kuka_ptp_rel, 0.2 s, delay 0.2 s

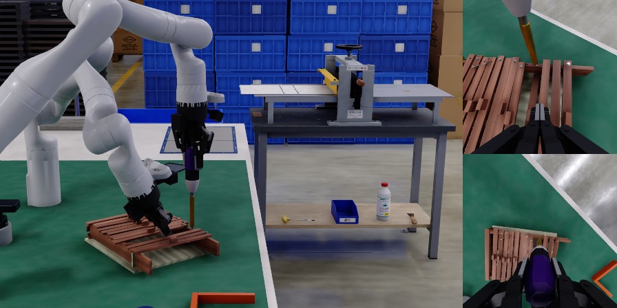R joints 14 42 -40 69 26 77 -9, 523 -26 228, 1 0 -100, 68 -73 1, 35. L joints 56 60 -15 62 -137 -79 58, 452 -105 76, 34 41 -85, 66 -74 -9, 0. Camera 585 -1731 669, 2 97 -24, 100 -2 0

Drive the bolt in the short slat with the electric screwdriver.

R: GRIP(0.0)
L: PTP_REL {A1 0.05, A2 0.02, A3 -0.01, A4 0.20, A5 0.02, A6 0.13, A7 -0.19}
L: GRIP(0.1)
